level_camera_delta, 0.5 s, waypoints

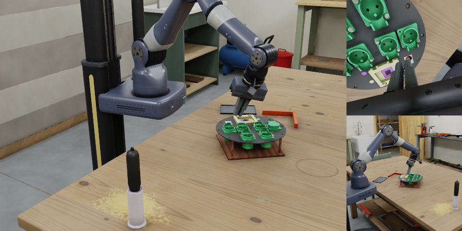R 211 531 1335, -28 93 26, -96 -25 -14, 6. Base. Camera 652, -1 38 93, 100 2 0

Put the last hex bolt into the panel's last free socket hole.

R487514442511489473499 B500500500
